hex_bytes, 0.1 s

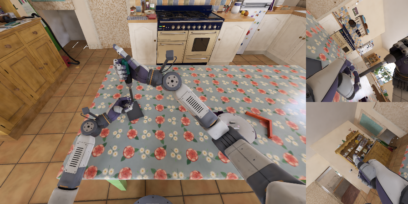R -149 215 352, -87 -13 -48, -46 -15 87, 0, tips 66 94 80, 22 40 69, 5 38 67, -11 35 64, -27 36 65. L -90 418 387, 98 -17 5, 5 0 -100, 0, tips 18 -41 106, 19 -53 107, 7 -45 63, -10 -43 56, -22 -42 51. Base. Camera 1372, 0 73 68, 100 0 0

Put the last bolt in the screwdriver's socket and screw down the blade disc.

800800800800800800FFF8008008008008008008008008008008008008008008008027FF80D800800800FFF800800800800800800800800800800800800800800800800800800
